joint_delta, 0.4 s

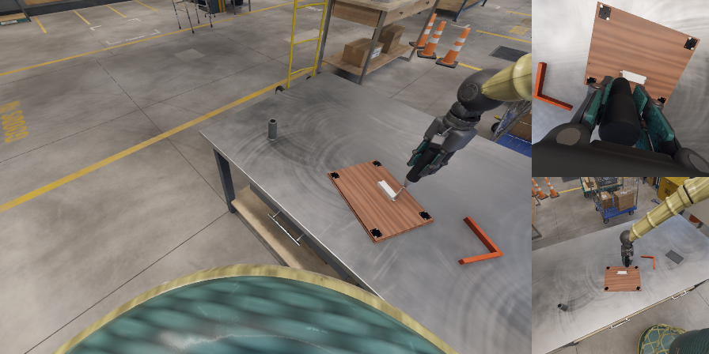R joints 153 30 4 116 138 45 83, 642 -360 196, -1 1 -100, 87 50 0, 34. Torso joints 579. Camera 126 14 663, 63 12 -77, 19 -98 0

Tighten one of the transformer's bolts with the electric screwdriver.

R501500500500500500500490
